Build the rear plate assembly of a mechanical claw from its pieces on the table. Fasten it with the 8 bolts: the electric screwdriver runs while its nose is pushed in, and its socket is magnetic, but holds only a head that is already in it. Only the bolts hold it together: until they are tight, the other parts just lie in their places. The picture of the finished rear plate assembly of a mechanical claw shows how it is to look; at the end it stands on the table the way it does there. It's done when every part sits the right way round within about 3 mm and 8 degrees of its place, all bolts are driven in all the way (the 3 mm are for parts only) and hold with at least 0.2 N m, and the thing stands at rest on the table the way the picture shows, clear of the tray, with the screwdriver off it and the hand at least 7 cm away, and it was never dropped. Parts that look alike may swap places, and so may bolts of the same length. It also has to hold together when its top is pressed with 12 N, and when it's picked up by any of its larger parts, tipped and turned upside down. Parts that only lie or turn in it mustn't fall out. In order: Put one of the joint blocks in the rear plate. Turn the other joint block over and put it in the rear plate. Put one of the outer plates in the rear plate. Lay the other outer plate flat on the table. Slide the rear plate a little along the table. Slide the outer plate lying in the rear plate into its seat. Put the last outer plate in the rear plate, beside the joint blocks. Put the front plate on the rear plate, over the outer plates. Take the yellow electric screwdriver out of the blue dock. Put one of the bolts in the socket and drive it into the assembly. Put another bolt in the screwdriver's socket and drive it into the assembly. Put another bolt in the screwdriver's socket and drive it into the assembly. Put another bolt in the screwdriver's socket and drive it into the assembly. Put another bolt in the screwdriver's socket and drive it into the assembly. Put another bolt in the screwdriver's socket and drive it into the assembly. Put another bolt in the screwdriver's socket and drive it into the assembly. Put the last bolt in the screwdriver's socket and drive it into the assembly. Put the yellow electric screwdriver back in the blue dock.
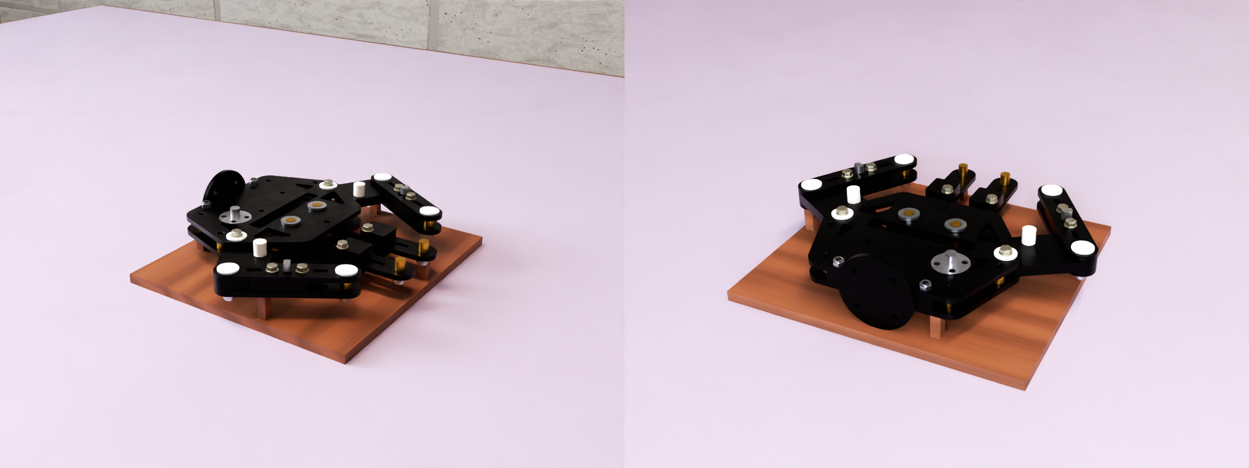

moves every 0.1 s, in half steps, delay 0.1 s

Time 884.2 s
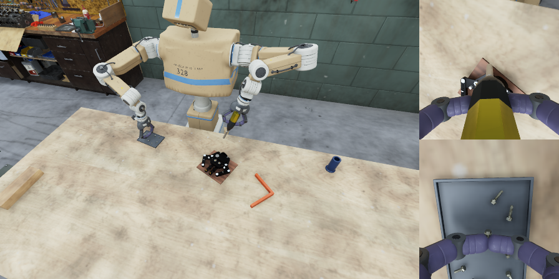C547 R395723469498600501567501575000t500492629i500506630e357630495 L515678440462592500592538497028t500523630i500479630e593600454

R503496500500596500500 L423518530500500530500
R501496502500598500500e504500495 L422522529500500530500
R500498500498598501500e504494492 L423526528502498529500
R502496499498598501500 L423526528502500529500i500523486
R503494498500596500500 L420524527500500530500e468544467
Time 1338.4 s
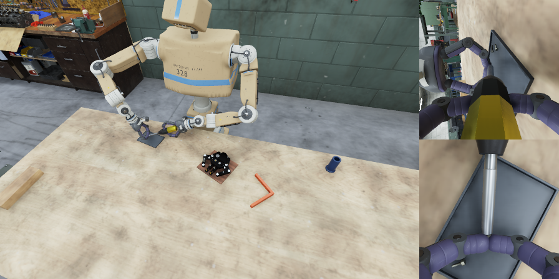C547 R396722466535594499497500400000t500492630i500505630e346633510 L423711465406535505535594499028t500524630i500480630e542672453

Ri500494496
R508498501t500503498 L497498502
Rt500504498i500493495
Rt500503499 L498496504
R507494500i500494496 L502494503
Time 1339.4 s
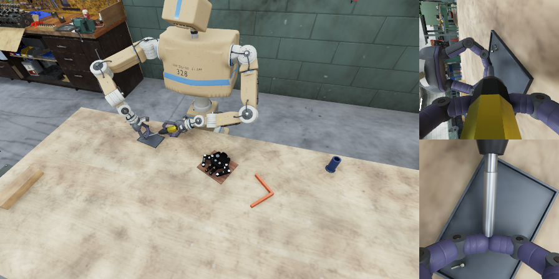C547 R396722466536593499497500400000t500492630i500505630e347633510 L423710465406535505535594499028t500524630i500480630e543672453

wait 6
Rt500502499i500494496
Ri500495496
Ri500496497
Rt500501500
hold
R501498502i500497498
R498500501
R493500500
R488502501
R487502502 Lt500483491
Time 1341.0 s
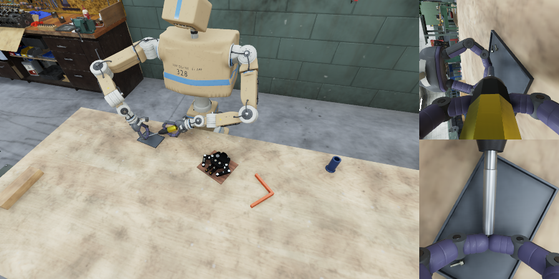C547 R394723466536593499497500400000t500492630i500506630e346633510 L423710465406535505535594499028t500524630i500480630e543672453

R488504504
R487504502
R491502502i500499499
R497498502t500501499i500499500
hold
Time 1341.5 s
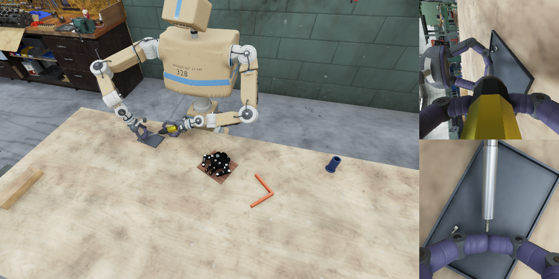C547 R391724466536593499497500400000t500493630i500505629e346633511 L423710465406534505534594499028t500524630i500480630e543672453

R503496500
hold
hold
hold
hold
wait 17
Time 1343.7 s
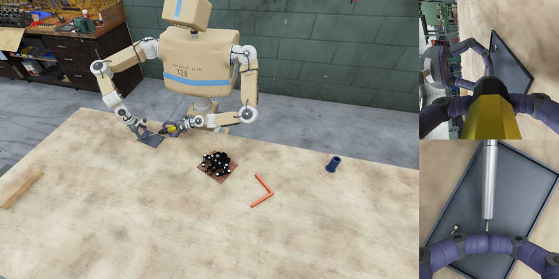C547 R392724466536593499497500400000t500493629i500505630e346633511 L423710465406534505534594499028t500524630i500480630e543672453

hold
hold
hold
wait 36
Ri500499500 L511486502
Rt500498500i500503500 L524472499
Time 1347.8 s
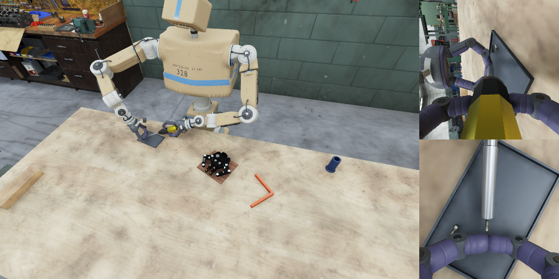C547 R392724466536593499497500400000t500493629i500505630e346633511 L423710466406534505534594499028t500524630i500480630e544672453

R502490503496490501500t500496501i500506501 L542458493500500497500
R504478505491476502500t500496501i500506501 L553452488501500494500
R502478506484454505500t500497500 L561450474499500488500
R502486506478432507500 L567454460498502481500
R499496506473416508500i500501500 L570460447501502474500e540414450
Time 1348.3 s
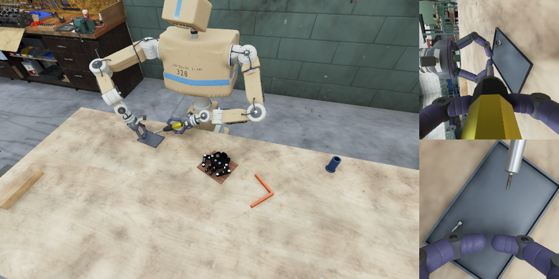C547 R392721467534594499522491403005t500488630i500511631e345631511 L436700461409540505540591498028t500524630i500480630e556662445

R499498506470412507500 L568464441500500470500
R500498507470410507500 L568466437499500468500
R500496507473408508500e505482486 L566468438499500468500
R500498507474406509500 L568468437499500468500
R500496507476410508500 L563468438500500467500e507412480
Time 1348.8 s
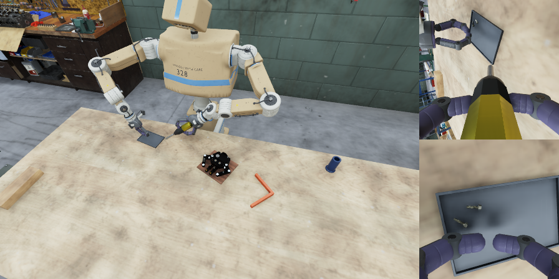C547 R391721469529596500581476447006t500488630i500511631e345628510 L452693447421561505561579498028t500524630i500480630e563643437

R500496507476408508500 L562468436499500466500
R499498508478408507500 L559470438498500467500
R499500508479408508500 L557474440499500468500
R498498507479406508500 L558474437499500466500
R499498508480406507500 L556474435499500466500
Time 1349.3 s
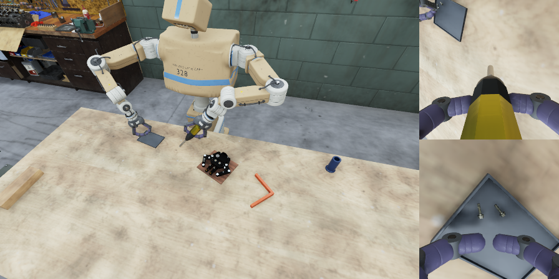C547 R390722471521598500591481538006t500488630i500511631e347625508 L469687430443582505582557497028t500524630i500480630e563621434

R499498508482406506500e508484484 L556474438498500467500
R499498506483406508500 L554478439498500467500e464446495
R499496506483406508500 L553480440499498468500
R498496507483404508500 L553480438498498467500e447444500
R499498508486406508500 L553482440498500467500e440438503
